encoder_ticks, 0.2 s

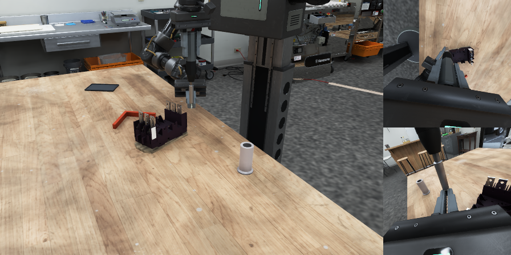R joints 34 21 -82 107 22 -34 -146, 508 70 139, 69 68 -24, 71 -71 0, 5. L joints 119 8 -113 97 -68 26 65, 517 78 315, 0 1 -100, 92 -38 0, 29. Torso joints 764. Base. Camera 1236 738 540, -66 -61 -44, -67 74 -1
2435,2286,1121,3267,2293,1663,387,5,3397,2144,760,3151,1272,2341,2787,29,764,0,0,2048

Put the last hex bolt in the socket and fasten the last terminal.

2434,2284,1120,3267,2294,1663,386,22,3397,2145,760,3153,1273,2339,2788,0,764,0,0,2048
